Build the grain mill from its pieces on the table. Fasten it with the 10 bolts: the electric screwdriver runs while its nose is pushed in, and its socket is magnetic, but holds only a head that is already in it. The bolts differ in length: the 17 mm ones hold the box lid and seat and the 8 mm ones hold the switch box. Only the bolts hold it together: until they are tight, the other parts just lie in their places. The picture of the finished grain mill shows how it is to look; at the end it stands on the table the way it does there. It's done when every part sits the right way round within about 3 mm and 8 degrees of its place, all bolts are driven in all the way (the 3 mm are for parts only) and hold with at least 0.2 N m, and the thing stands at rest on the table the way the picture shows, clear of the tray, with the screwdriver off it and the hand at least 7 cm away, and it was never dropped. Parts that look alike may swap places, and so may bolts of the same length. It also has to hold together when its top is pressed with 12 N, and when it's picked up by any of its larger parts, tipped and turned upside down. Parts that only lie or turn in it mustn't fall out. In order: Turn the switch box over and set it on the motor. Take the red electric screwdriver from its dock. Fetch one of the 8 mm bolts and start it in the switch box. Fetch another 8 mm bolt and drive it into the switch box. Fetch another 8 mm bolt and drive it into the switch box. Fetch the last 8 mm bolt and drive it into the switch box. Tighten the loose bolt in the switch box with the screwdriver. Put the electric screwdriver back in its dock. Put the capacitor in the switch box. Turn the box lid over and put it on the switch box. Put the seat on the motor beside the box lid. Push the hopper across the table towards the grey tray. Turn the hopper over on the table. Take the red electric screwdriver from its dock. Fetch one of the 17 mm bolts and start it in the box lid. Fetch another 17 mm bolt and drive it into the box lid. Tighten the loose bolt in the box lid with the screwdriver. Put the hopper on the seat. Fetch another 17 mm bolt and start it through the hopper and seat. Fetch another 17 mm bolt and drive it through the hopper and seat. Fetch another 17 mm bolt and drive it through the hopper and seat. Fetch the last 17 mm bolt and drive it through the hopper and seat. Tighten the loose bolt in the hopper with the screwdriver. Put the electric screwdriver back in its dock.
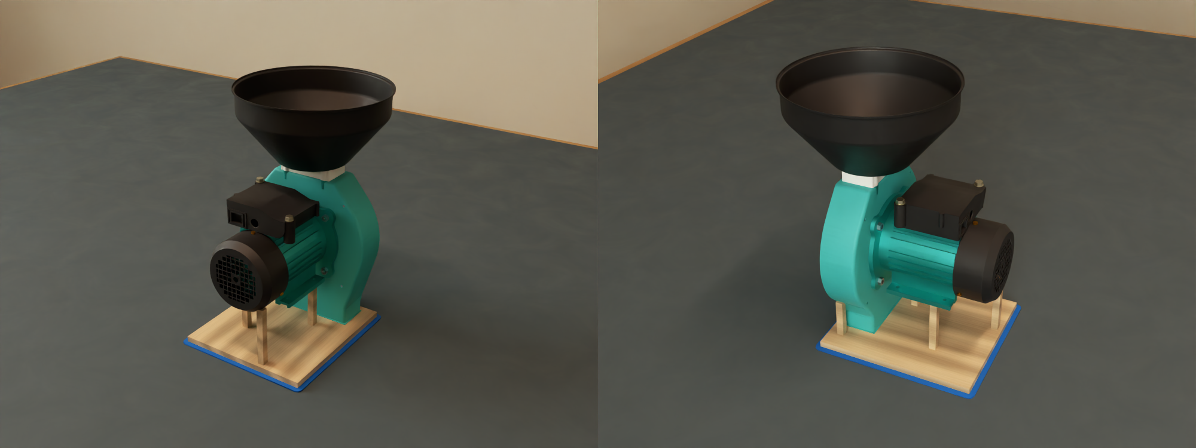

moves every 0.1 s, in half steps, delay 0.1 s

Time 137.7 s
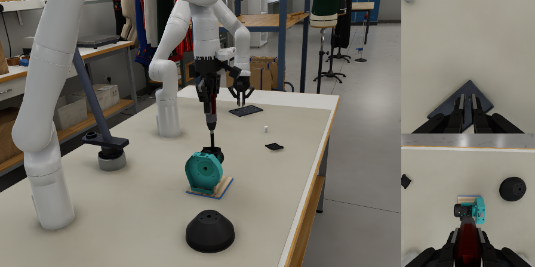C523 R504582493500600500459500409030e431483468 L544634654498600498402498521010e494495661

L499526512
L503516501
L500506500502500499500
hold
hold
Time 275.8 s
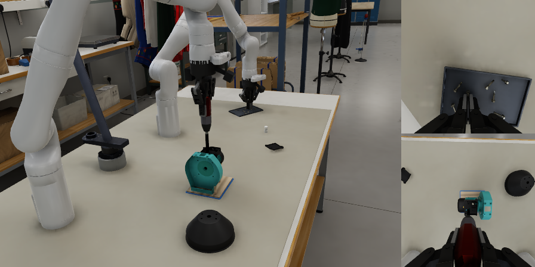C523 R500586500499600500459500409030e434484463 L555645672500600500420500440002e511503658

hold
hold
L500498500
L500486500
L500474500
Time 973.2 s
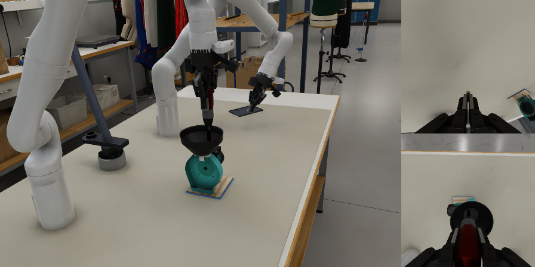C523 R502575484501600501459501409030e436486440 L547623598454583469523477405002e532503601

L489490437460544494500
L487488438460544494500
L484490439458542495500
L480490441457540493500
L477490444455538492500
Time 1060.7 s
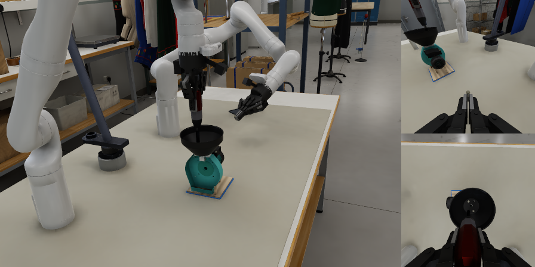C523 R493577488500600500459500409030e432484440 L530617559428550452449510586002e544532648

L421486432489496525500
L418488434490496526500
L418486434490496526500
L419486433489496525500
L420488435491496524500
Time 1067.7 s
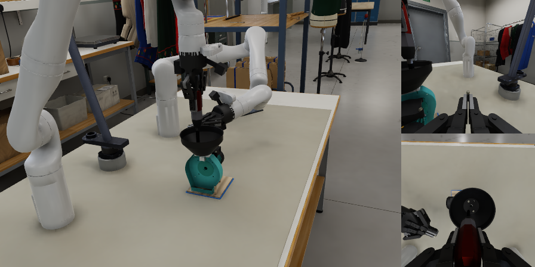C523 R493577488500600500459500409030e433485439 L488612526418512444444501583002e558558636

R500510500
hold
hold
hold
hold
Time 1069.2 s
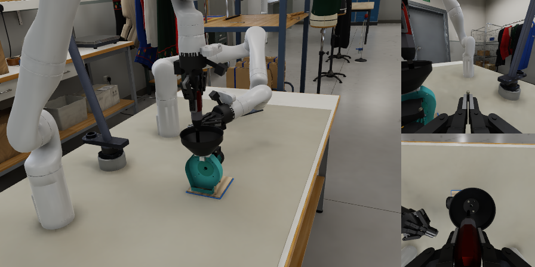C523 R493578488500600500459500409030e433485440 L488612526418512444444501583002e558558636

hold
hold
hold
hold
hold
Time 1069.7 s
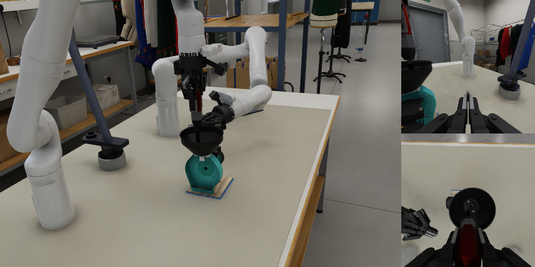C523 R493578488500600500459500409030e433485440 L488612526418512444444501583002e558558636

hold
hold
hold
hold
hold
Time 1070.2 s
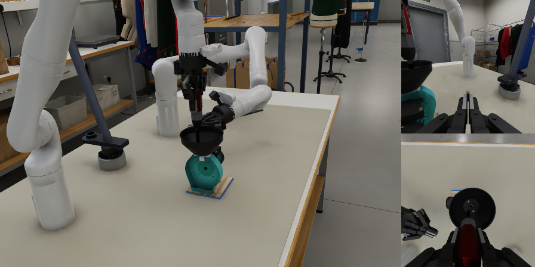C523 R493578488500600500459500409030e433485440 L488612526418512444444501583002e558558636

hold
hold
hold
hold
hold
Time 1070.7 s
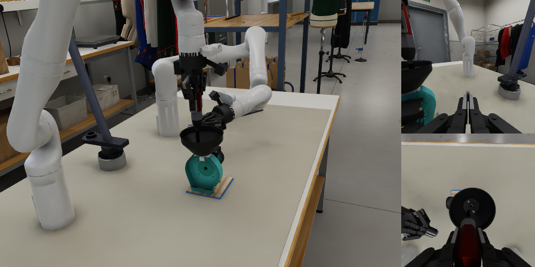C523 R493578488500600500459500409030e433485440 L488612526418512444444501583002e558558636

hold
hold
hold
hold
hold
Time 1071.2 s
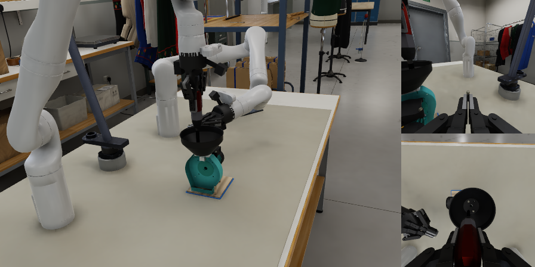C523 R493578488500600500459500409030e433485440 L488612526418512444444501583002e558558636

hold
hold
hold
hold
R500502500
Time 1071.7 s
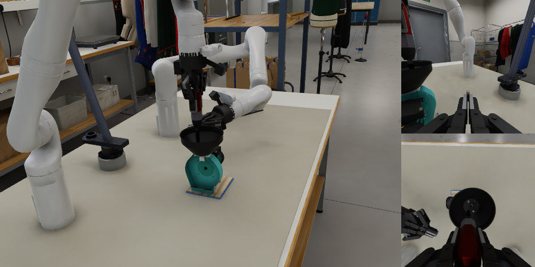C523 R493578488500600500459500409030e433485440 L488612526418512444444501583002e558558636

R500492500
R500476500
R500460500
R500436500
R496430502
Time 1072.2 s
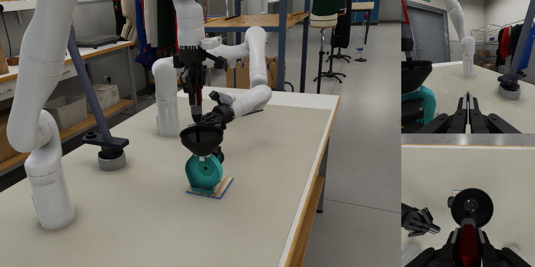C523 R493571488500600501459501409030e431484440 L488612526418512444444501583002e558558636

R496428506500502500500e494496507
R498432514500504500500
R494450531500514500500
R488474560501528502500e500492553
R484496582498538501500e494490573
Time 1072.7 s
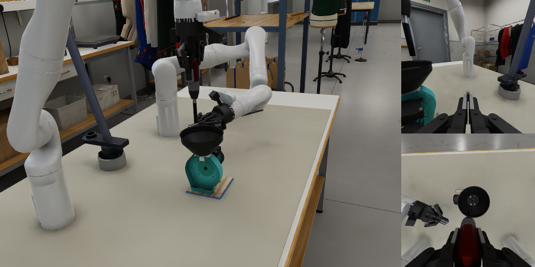C523 R492556493500600501452501412030e429483443 L488612526418512444444501583002e558558636

R481508590497544499500e491490577
R481518590499546498500e489494573
R481526590502546499500e489496573
R484532582502540499500e491500568
R488536565500532500500
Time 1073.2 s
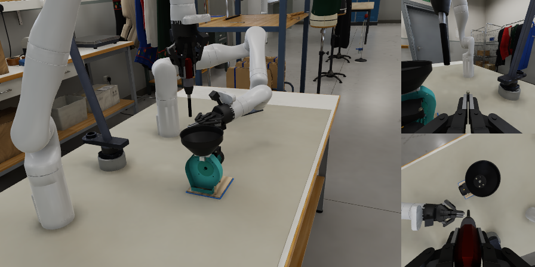C523 R487560516500600501421500439030e428481462 L488612526418512444444501583002e558558636

R492532541500524500500
R496528520
R501518506502504499500
hold
R500500500
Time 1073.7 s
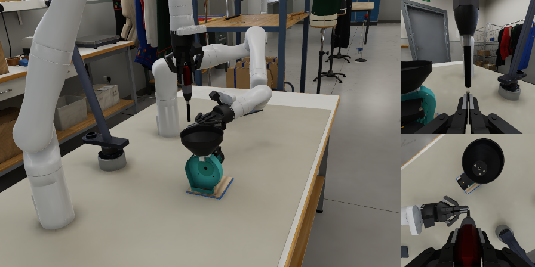C523 R486568524500600501413500451030e429482470 L488612526418512444444501583002e558558636

hold
R500498500
hold
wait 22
R499502498
R497508497
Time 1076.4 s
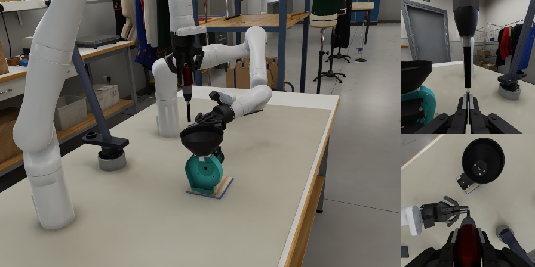C523 R486568524500600501413501451030e429482470 L488612526418512444444501583002e558558636

R497510497
R500506500
R501502502
R498502501
R498504501
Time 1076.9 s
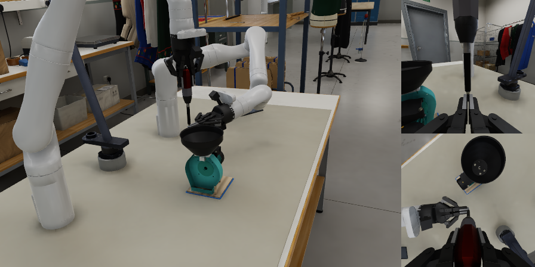C523 R486570523500600501413500451030e429482469 L488612526418512444444501583002e558558636

R501502502500496500500
R501502502500474500500e513504490
R499500503500446500500e531510471
R500498500500434500500e541516460
R500498500501438502500e545520458
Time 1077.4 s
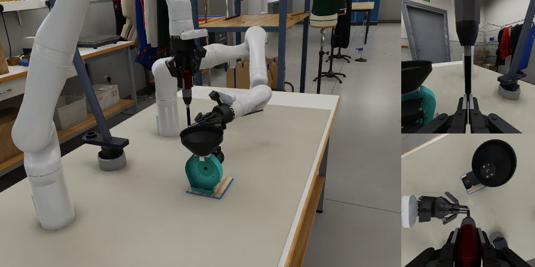C523 R485571524501600500429500430030e431483467 L488612526418512444444501583002e558558636

R502498499503442503500e543520463
R501498502501442502500e532518474
R499498503501440502500
R499498503500440500500
R498498501503440501500
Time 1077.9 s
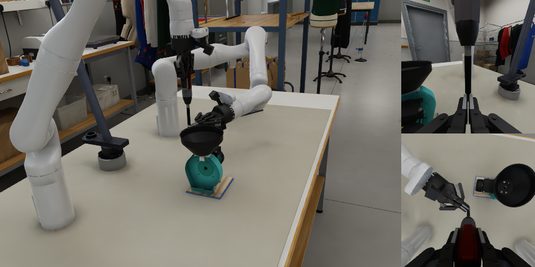C523 R486571524500600500476500403030e441487459 L488612526418512444444501583002e558558636

R499498503503440501500e520512486
R499500503501446502500
R501500502501480502500
R500500500503514501500
R500500500503520501500
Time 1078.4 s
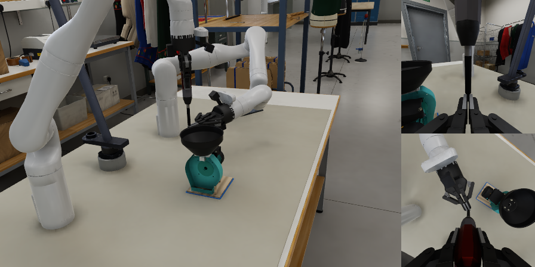C523 R486571524500600500513500401030e444489457 L488612526418512444444501583002e558558636

hold
hold
hold
hold
L500498500
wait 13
L500500500500500500514
L500500500500500500508
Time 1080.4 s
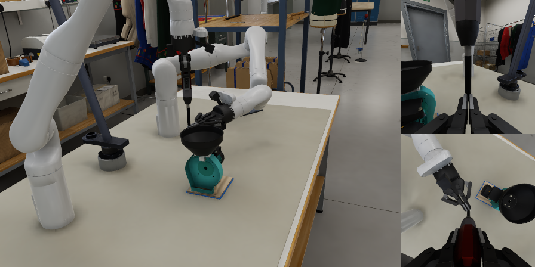C523 R486571524500600501506501400030e443489457 L488612526418512444444501583002e558558636

hold
hold
hold
hold
R500496500499500498500
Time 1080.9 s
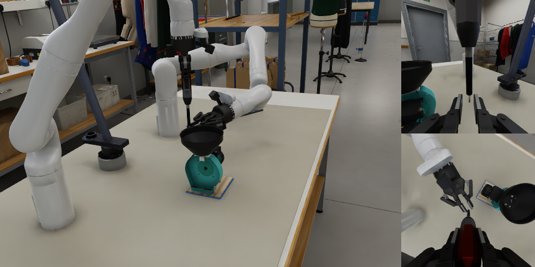C523 R486571524499600501506501400030e444489457 L488612526418512444444501583020e558558636

hold
hold
hold
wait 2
L502500499
R499486498 L512498508
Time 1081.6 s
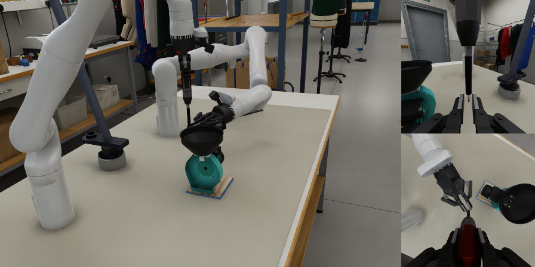C523 R486571524500600501506501400030e443489457 L488612526418512444444501583014e558558636

R500470496 L523496518
R504456485500504500500 L537490529
R510452469498512501500 L542480536
R518448448498520501500 L542460545
R522444433500524500500e481490471 L539442553e468442541
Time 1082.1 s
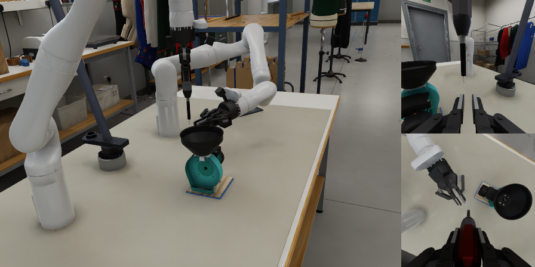C523 R487563521500600501502501400030e441487457 L495610532418512444444501583014e555554641

R526448420500526500500 L534428555
R526460416500528500500 L532422556
R528476411500528500500 L530422557
R530490405500528500500 L530426557
R531500407498526501500 L524436548
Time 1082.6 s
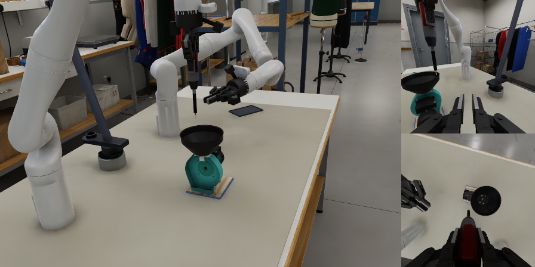C523 R494552498500600501476501403030e433484446 L505590548418513444443501582014e542536654

R529502413498526501500 L518446540
R523516435500520500500 L513460529
R517534455500514500500e500504476 L509472520
R509550481 L504486509
R503556492
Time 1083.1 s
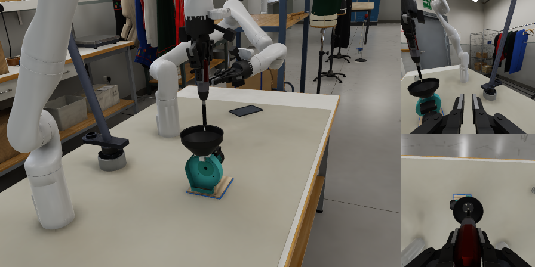C523 R500556481500600501460501409030e432484441 L509579556418513444444501583014e537530658

R500554500
R499548498
R499536498
R498526501
R498512501
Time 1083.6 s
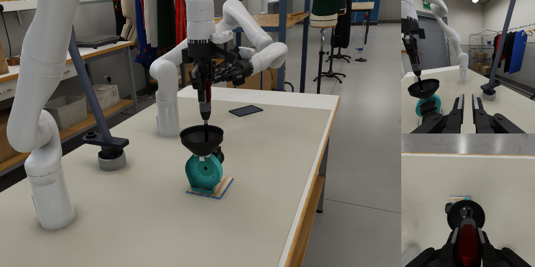C523 R500569480500600501459501409030e433485439 L510579556418512444444501583014e537530658

hold
hold
hold
hold
hold
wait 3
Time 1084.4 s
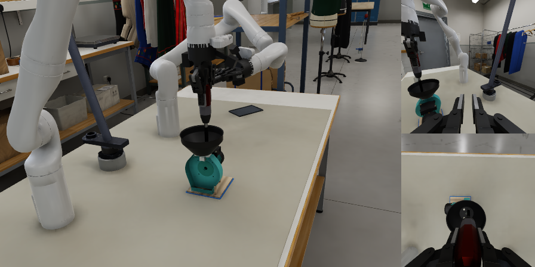C523 R500571480500600501459501409030e433485439 L510579556418512444444501583014e537530658

hold
hold
hold
hold
hold
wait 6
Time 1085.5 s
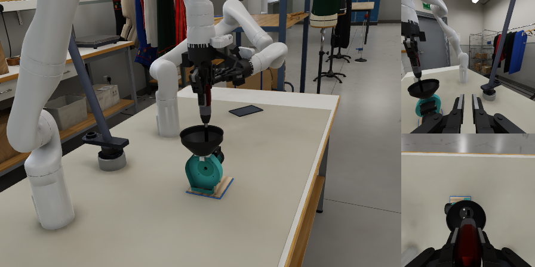C523 R500571480500600501459501409030e433485439 L510579556418512444444501583014e537530658

hold
R500500500
R499500498
R499502498
hold
R500502500
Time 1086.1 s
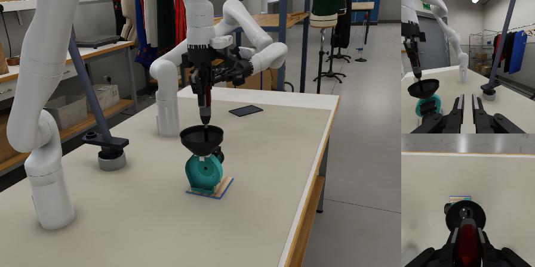C523 R500572480500600501459501409030e433485439 L510579556418512444444501583014e537530658

R500504500
R501504502
R501504502
hold
hold
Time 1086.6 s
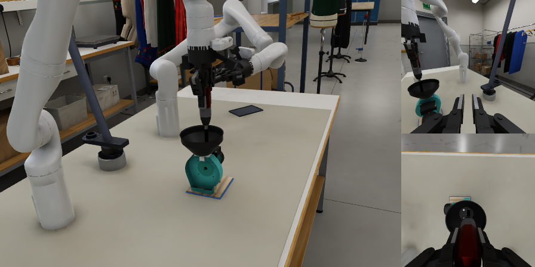C523 R500573480500600500459500409030e433485439 L510579556418512444444501583014e537530658

hold
hold
hold
hold
hold
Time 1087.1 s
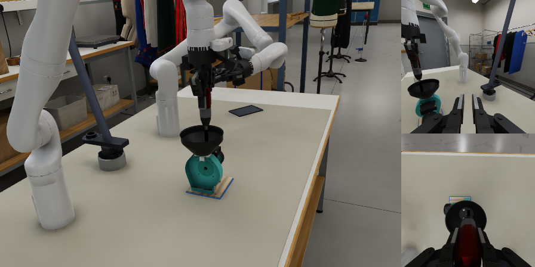C523 R500573480500600500459500409030e433485439 L510579556418512444444501583014e537530658

hold
hold
hold
hold
hold
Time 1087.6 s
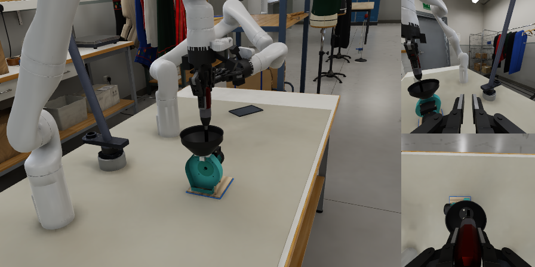C523 R500573480500600500459500409030e433485439 L510579556418512444444501583014e537530658

hold
R500504500
R500508500
R500508500
R498504501
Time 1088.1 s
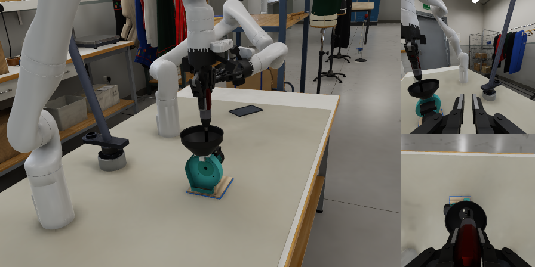C523 R500574480500600500459500409030e433485439 L510579556418512444444501583014e537530658

hold
R498500501
hold
R501500502
hold
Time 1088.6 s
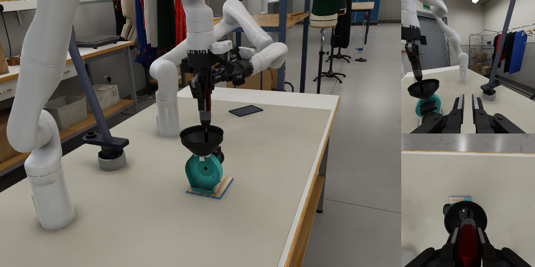C523 R500575480500600500459500409030e433485439 L510579556418512444444501583014e537530658

hold
hold
hold
hold
hold
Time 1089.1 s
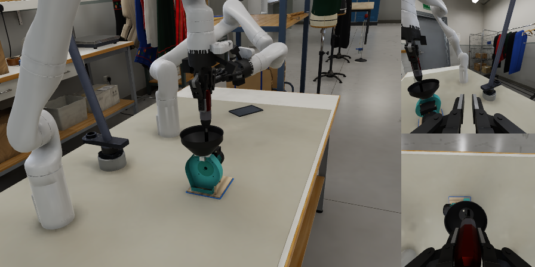C523 R500575480500600500459500409030e433485439 L510579556418512444444501583014e537530658

hold
hold
hold
hold
hold
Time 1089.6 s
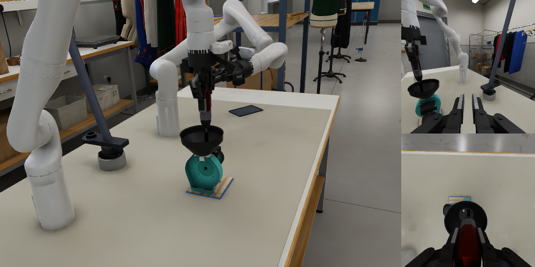C523 R500575480500600500459500409030e433485439 L510579556418512444444501583014e537530658

hold
hold
hold
hold
hold
